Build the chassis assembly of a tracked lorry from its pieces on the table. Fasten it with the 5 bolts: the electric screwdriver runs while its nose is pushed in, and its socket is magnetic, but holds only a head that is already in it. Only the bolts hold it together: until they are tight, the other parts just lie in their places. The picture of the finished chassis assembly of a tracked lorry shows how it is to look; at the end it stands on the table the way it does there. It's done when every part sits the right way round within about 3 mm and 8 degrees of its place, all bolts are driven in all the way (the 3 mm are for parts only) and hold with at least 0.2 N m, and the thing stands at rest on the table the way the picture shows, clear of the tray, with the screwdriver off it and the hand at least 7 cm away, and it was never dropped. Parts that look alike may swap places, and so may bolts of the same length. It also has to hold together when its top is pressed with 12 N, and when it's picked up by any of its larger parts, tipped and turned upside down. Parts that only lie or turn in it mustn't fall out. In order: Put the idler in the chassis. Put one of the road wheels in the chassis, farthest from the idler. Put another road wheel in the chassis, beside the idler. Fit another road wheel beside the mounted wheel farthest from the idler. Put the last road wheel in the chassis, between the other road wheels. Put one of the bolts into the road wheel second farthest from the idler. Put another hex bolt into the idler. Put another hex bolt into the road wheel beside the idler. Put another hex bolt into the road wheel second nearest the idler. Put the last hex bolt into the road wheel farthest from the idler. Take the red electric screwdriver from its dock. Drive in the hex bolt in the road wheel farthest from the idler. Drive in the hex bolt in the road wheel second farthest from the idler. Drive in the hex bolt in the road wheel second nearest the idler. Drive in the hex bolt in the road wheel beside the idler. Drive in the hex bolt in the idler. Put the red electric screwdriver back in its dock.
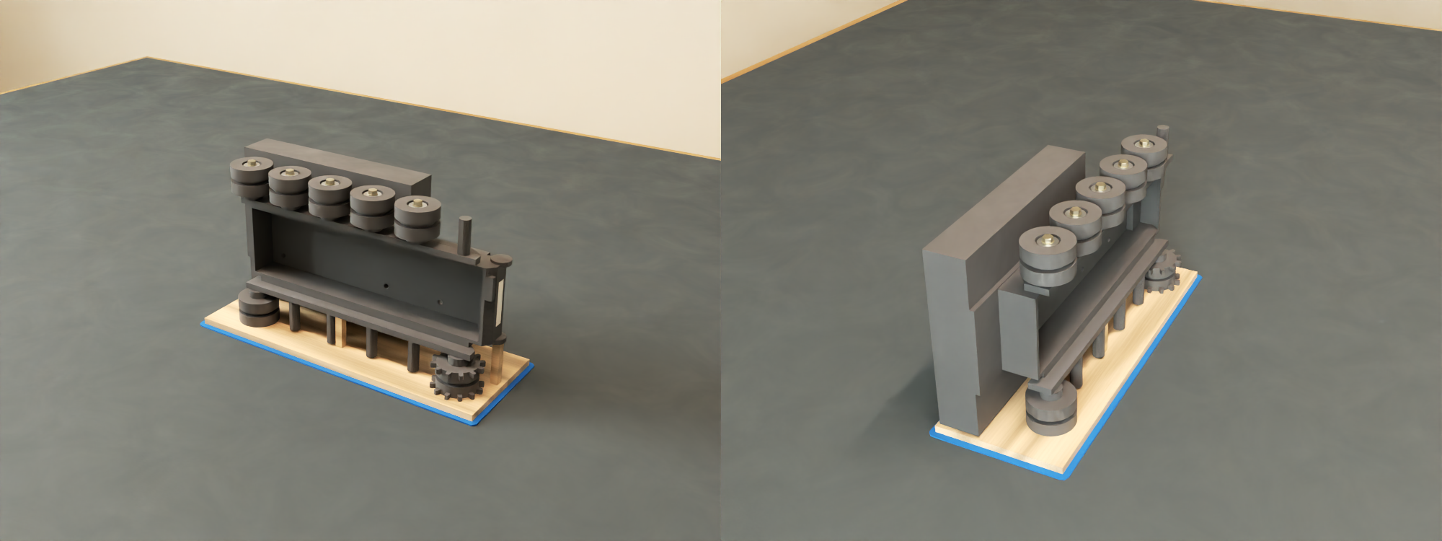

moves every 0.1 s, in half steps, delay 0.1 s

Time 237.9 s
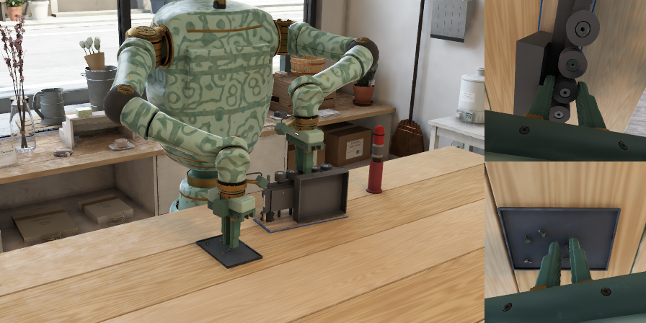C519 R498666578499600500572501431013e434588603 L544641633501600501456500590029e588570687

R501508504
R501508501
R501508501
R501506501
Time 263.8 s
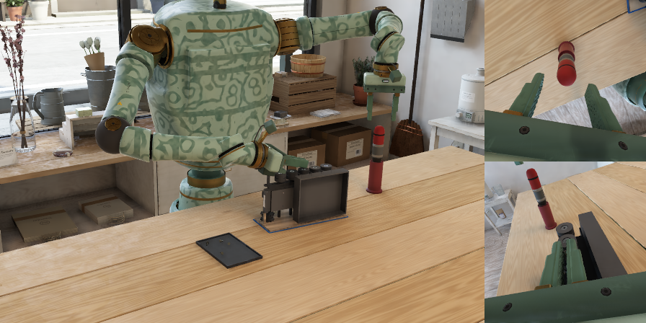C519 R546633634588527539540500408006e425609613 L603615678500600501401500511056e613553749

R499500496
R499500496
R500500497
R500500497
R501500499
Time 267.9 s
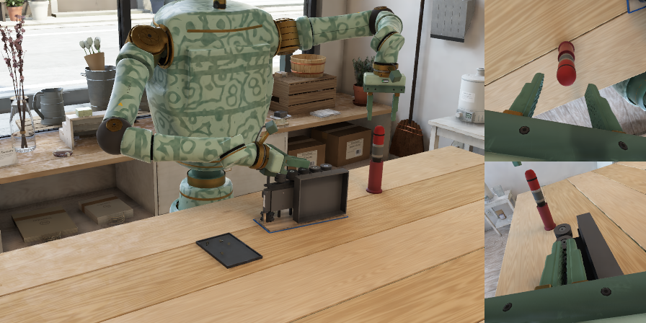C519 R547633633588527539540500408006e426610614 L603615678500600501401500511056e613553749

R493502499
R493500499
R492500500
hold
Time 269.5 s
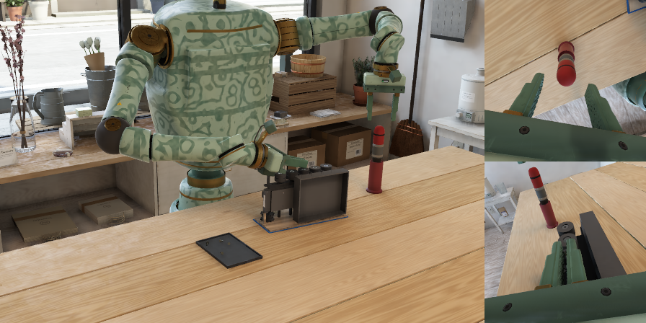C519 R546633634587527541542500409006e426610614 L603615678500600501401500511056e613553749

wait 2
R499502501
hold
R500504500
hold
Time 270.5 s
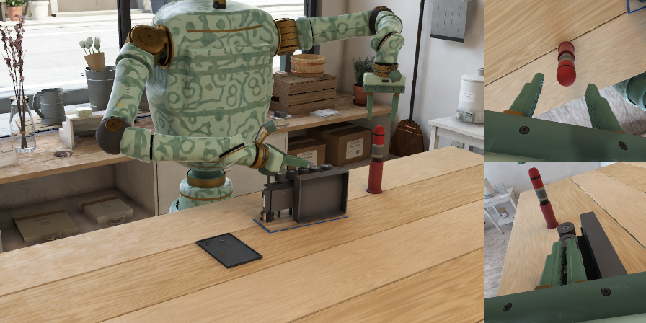C519 R546633634587527541542500409006e426610614 L603615678500600501401500511056e613553749

R504500499500498500500
hold
hold
R501502499
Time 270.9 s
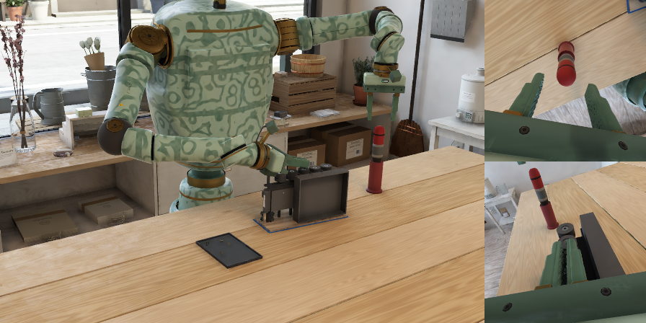C519 R547633634587527541543500410006e427610614 L603615678500600501401500511056e613553749

R501500496
hold
R499502496
hold
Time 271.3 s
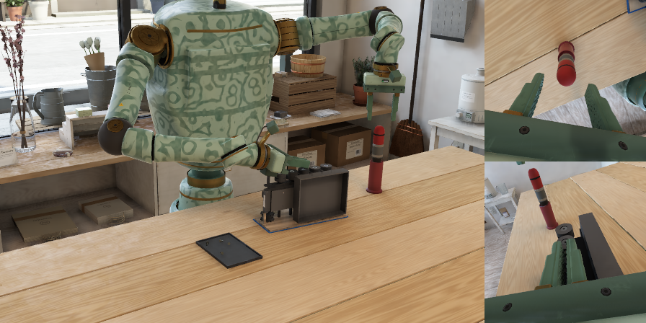C519 R547633634587527541543500410006e427610614 L603615678500600501401500511056e613553749

R497500497
R497500497
R496502496
hold
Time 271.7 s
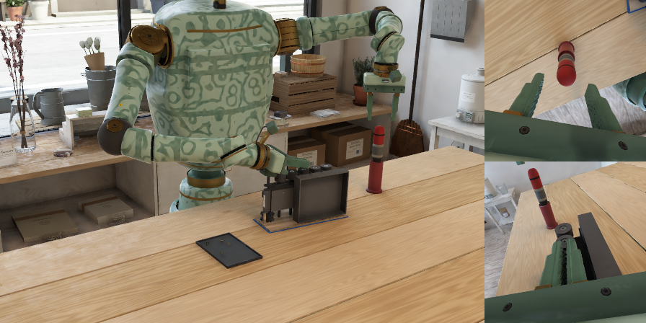C519 R547633633587527541543500410006e427610614 L603615678500600501401500511056e613553749

R496500499
R493500499
hold
R493500499
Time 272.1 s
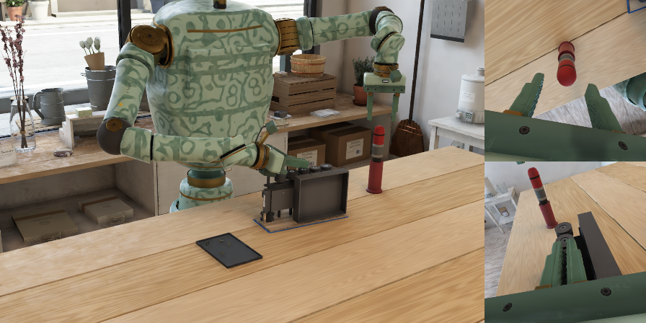C519 R546633633587528541543500410006e426610614 L603615678500600501401500511056e613553749

R494500500
R494502503
hold
R497500503
R499500501501498499500
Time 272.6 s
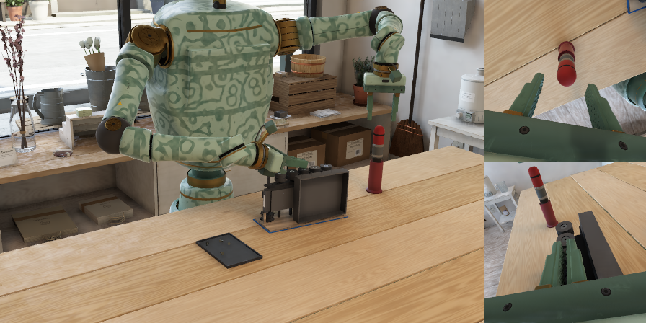C519 R545633633586528542543500410006e426610614 L603615678500600501401500511056e613553749

hold
R500500500501496499500
R501500501
hold
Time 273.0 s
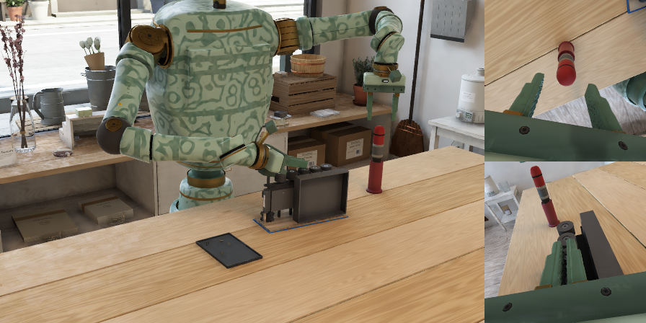C519 R545633633586528543545500411006e426610614 L603615678500600501401500511056e613553749

R501498501500502497500
hold
R499500504501502499500
hold
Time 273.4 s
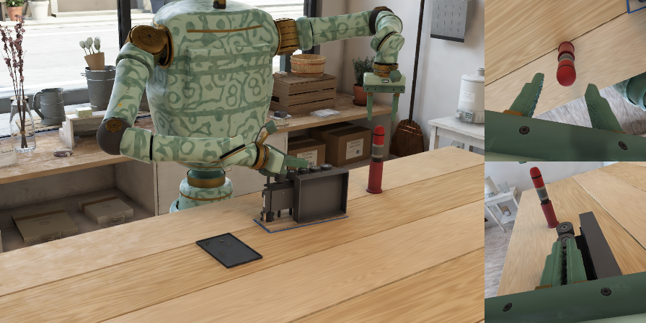C519 R546633633586527543544500410006e426610614 L603615678500600501401500511056e613553749

R497500503
R496500504
hold
R499500504
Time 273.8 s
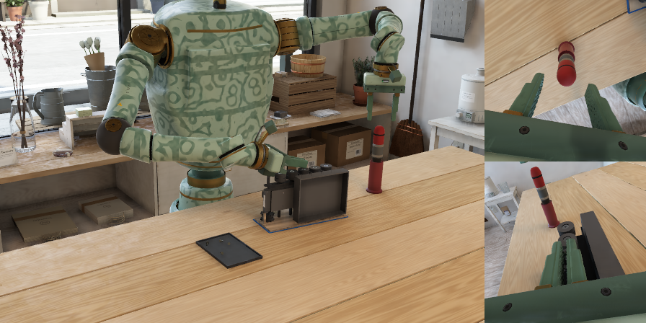C519 R545633634586528543544500410006e426610614 L603615678500600501401500511056e613553749

R499500504
hold
R500500506
R503498506
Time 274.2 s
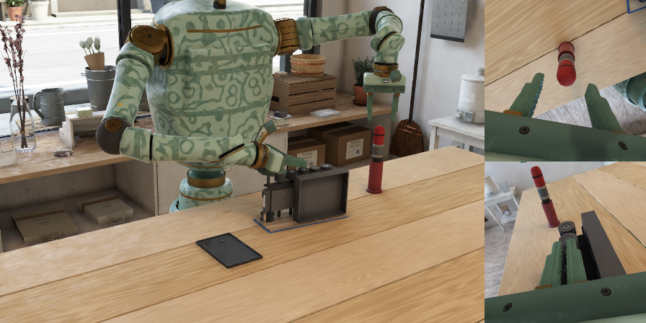C519 R545633634586528543544500410006e426610614 L603615678500600501401500511056e613553749

hold
R500500500
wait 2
R497502500
hold
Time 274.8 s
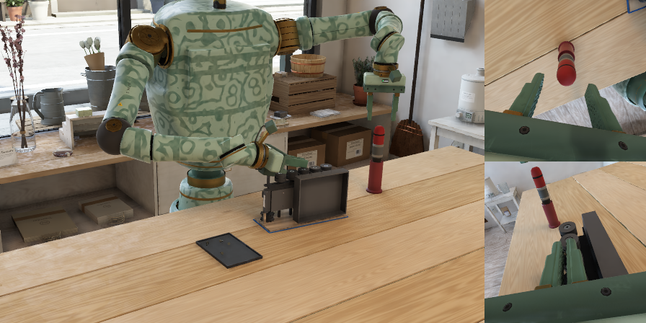C519 R546633635586527542544501410006e426610614 L603615678500600501401500511056e613553749

R500502500
R503502497
hold
R504500499
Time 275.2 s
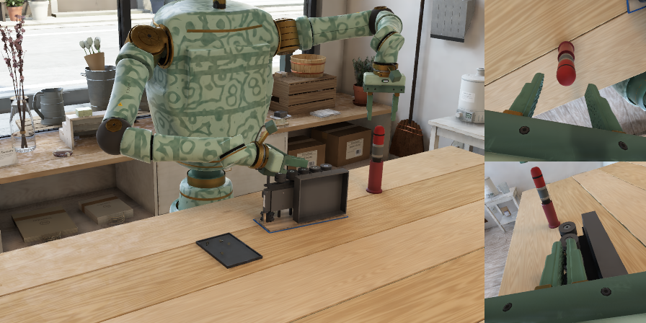C519 R546633634586527542544500410006e426610614 L603615678500600501401500511056e613553749

R504500499
R504500499
R503500500
R503500500
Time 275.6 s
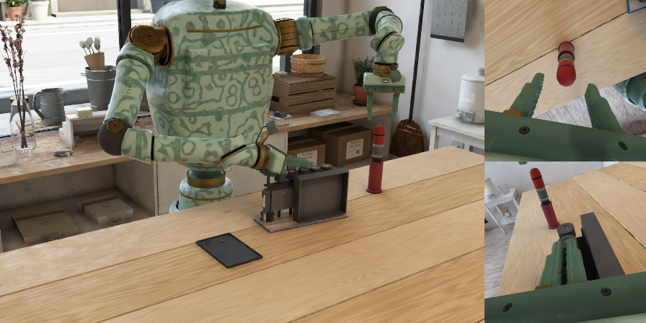C519 R547633634587527542544501410006e427611614 L603615678500600501401500511056e613553749

R501500499
hold
R500502497
hold
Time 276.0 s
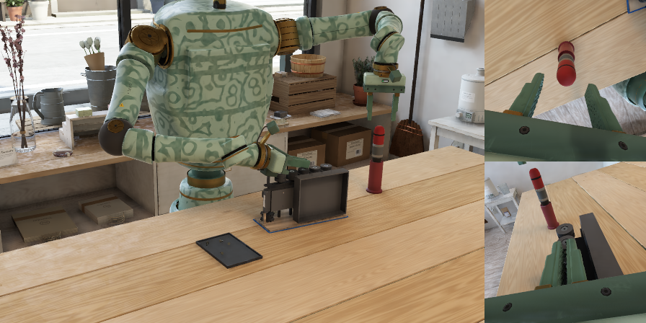C519 R547633634587527542544501410006e427611614 L603615678500600501401500511056e613553749

R497500497
hold
R496502499
R496502499
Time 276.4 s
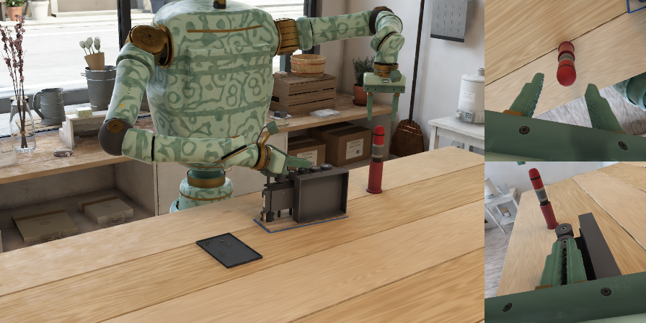C519 R547633633587527542544501410006e427611614 L603615678500600501401500511056e613553749

R496500499
R493500499
R493502499
R493502501
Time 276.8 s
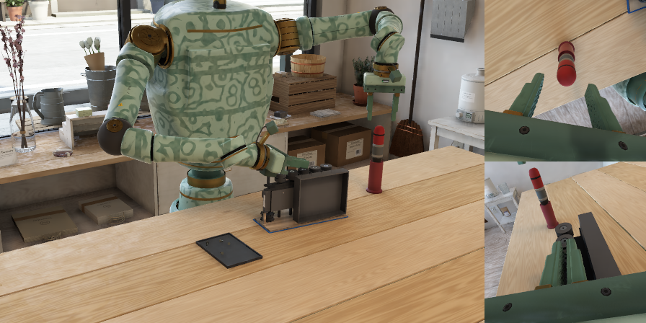C519 R546633633586527542544500410006e427610614 L603615678500600501401500511056e613553749

hold
R494500503
R496500501501500499500
R499500501501498499500
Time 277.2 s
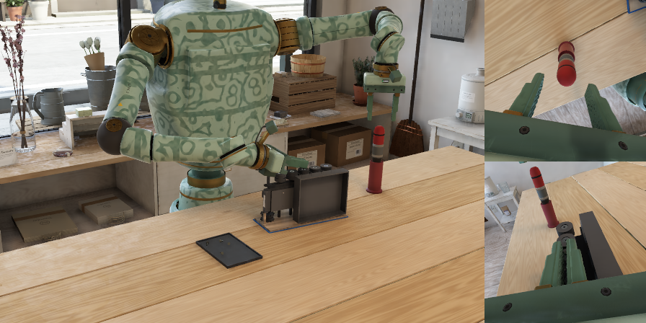C519 R546633633586528543544500410006e426610614 L603615678500600501401500511056e613553749

R500500500500496500500
R501500501
R501500501
R500500503501502499500
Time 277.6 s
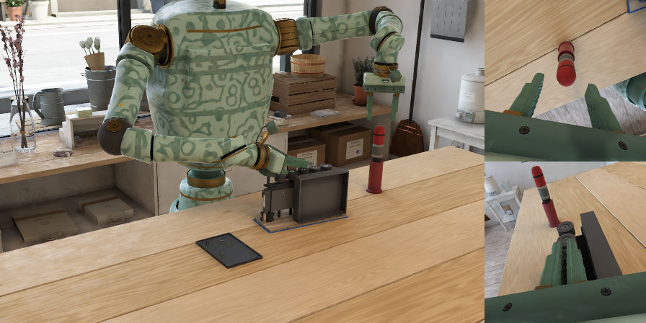C519 R546633633585528544546500411006e427610614 L603615678500600501401500511056e613553749

hold
hold
R499500504
R500500506
R501500504
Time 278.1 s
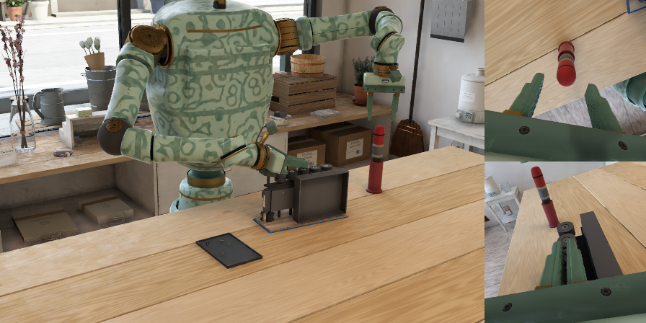C519 R546633634586528544545500411006e427610614 L603615678500600501401500511056e613553749

R503500500
R501500499500504500500
hold
R499500501500498500500
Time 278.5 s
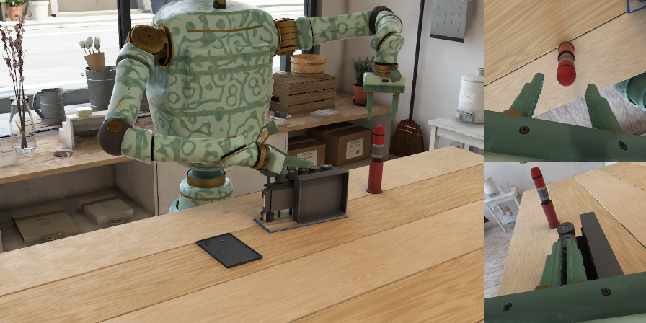C519 R546633634586527543544501410006e427610614 L603615678500600501401500511056e613553749

R499500501500492500500
R500502500
R500500497500502500500
R500500497500508500500
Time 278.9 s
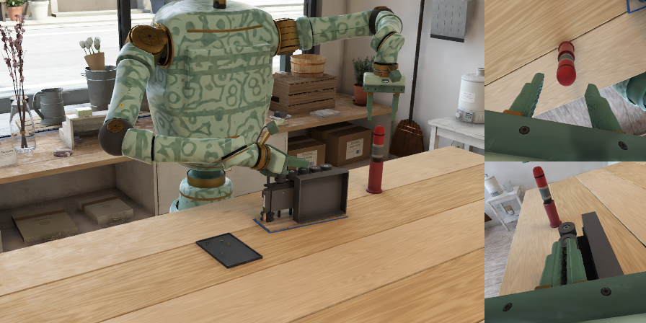C519 R546633634585527545547501412006e427611614 L603615678500600501401500511056e613553749

R501502499
R500500500499500499500
R499500501500494500500
R497500500501494499500
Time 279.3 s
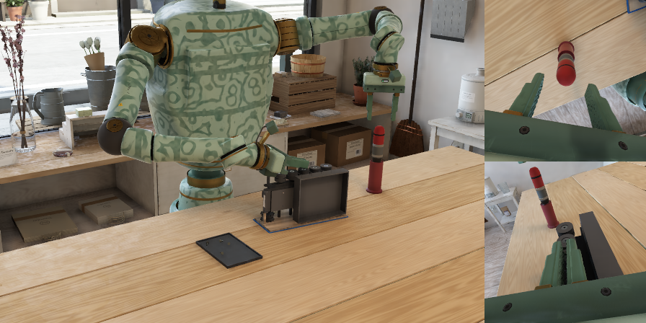C519 R546633634586528543544500410006e427610614 L603615678500600501401500511056e613553749

R500500500500498497500
R501500501499502499500
R501500501501504499500
hold
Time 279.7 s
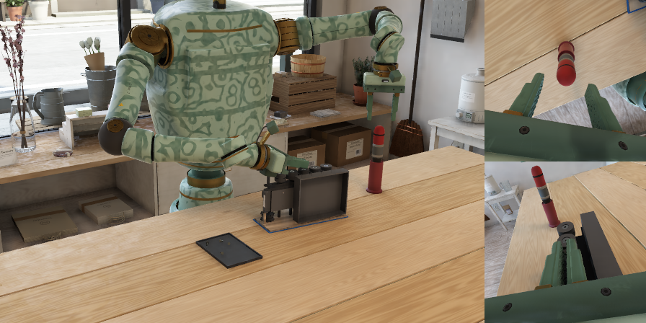C519 R546633634585528544546500411006e427610614 L603615678500600501401500511056e613553749

hold
hold
R500500500500504500500
R499500501499506499500
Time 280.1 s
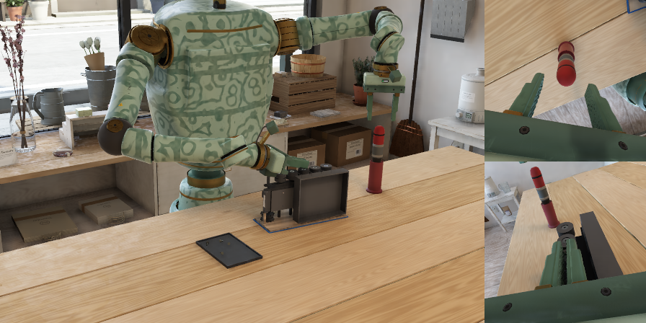C519 R546633634586528543544501410006e427610614 L603615678500600501401500511056e613553749

R499500501500502497500
R497500503501494499500
R497500503501492499500
R500500500501498499500
